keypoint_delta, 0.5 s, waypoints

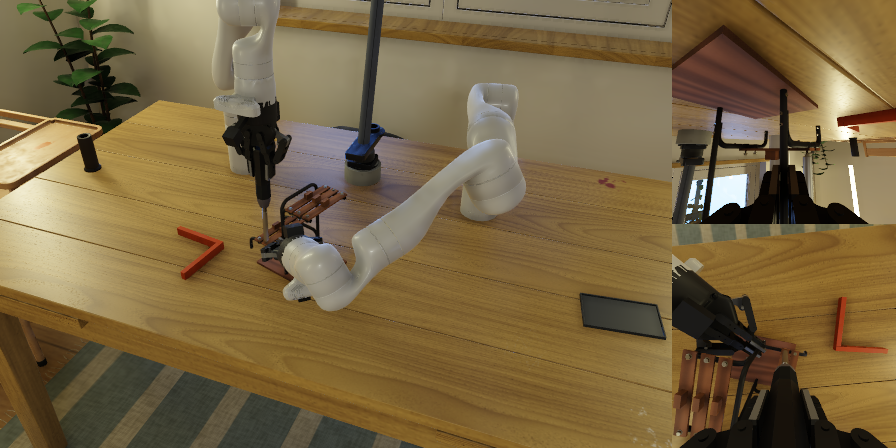R -152 561 1022, -1 100 0, -89 -1 45, 30. L -110 718 977, -30 42 86, -95 0 -32, 6. Camera 814, 0 57 82, 100 1 0

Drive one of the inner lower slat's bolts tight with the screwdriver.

R500510500492500504509500495 L501507501506501501495501497
